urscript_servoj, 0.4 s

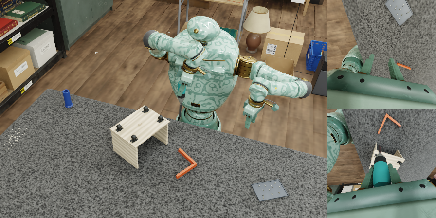R joints 144 -2 -100 62 -116 145 -96, 491 -10 1169, 4 -26 -96, 99 17 0, 37. L joints 117 65 -81 112 158 -138 -9, 449 322 1038, 0 -1 -100, 93 -37 0, 42. Torso joints 228. Base. Camera 1621 290 2087, -71 -24 -66, -33 94 2
servoj([2.5116, -0.0381, -1.7521, 1.0875, -2.0179, 2.5289, -1.6779]) # right
rq_move(169) # right
servoj([2.0471, 1.1290, -1.4055, 1.9542, 2.7514, -2.4168, -0.1598]) # left
rq_move(159) # left
set_torso([0.228])
set_base([0.000, 0.000, 0.0000])

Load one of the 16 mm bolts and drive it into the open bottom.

servoj([2.5137, -0.0375, -1.7520, 1.0880, -2.0174, 2.5303, -1.6789]) # right
rq_move(255) # right
servoj([2.0479, 1.1293, -1.4058, 1.9564, 2.7513, -2.4168, -0.1580]) # left
set_base([0.019, 0.021, -0.0003])
